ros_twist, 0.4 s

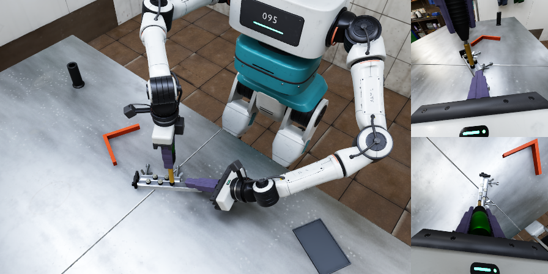R 574 -36 917, 0 0 -100, -85 -53 0, 36. L 544 11 795, 16 -88 -45, -98 -17 0, 0. Base. Camera 1000 405 1723, -52 -38 -76, -60 80 1

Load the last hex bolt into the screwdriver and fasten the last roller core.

right_twist: {linear: {x: 0.000, y: 0.000, z: -0.012}, angular: {x: 0.00, y: 0.00, z: 0.00}}
right_gripper: {position: 0.000}
left_twist: {linear: {x: -0.001, y: -0.001, z: -0.010}, angular: {x: 0.00, y: 0.00, z: 0.00}}
left_gripper: {position: 0.000}
cmd_vel: {linear: {x: 0.000, y: 0.000}, angular: {z: 0.000}}
